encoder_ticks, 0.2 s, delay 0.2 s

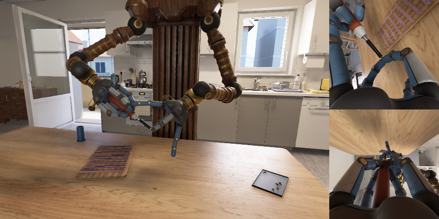R joints 62 59 -102 99 103 -51 -109, 637 -81 242, 5 80 -60, -69 46 56, 22, tips 0 -20 179, 21 0 178, 0 21 178, -21 1 178. L joints 82 23 -104 106 54 -54 32, 636 24 162, 41 -70 -59, -91 -32 -26, 0, tips 0 8 162, 137 0 165, 0 -8 162, -137 0 166. Torso joints 496. Base. Camera 1362 241 408, -96 -21 -20, -22 98 1
2749,2718,887,3175,3220,1466,805,22,0,-20,179,21,0,178,0,21,178,-21,1,178,2976,2313,860,3259,2664,1429,2409,0,0,8,162,137,0,165,0,-8,162,-137,0,166,496,0,0,2048

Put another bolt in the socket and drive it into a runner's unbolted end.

2750,2719,887,3176,3220,1466,806,7,0,9,160,-20,0,147,0,-19,148,18,-1,148,2969,2310,865,3263,2659,1426,2415,0,0,7,162,140,0,162,0,-6,161,-142,0,161,497,0,0,2048
